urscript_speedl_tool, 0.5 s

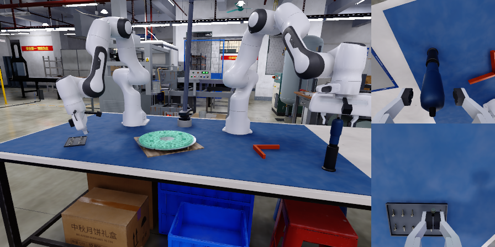R -517 315 1057, 24 97 9, 35 0 -94, 2. L 578 185 779, 0 100 1, -90 -1 43, 64. Camera 380, 0 24 97, 100 -1 0

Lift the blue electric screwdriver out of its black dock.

speedl(in_tool([0.104, 0.077, 0.002, -0.03, 0.72, 0.06]), a=5) # right
rq_move(255) # right
speedl(in_tool([0.000, 0.002, 0.020, 0.00, 0.00, -0.01]), a=5) # left
rq_move(179) # left
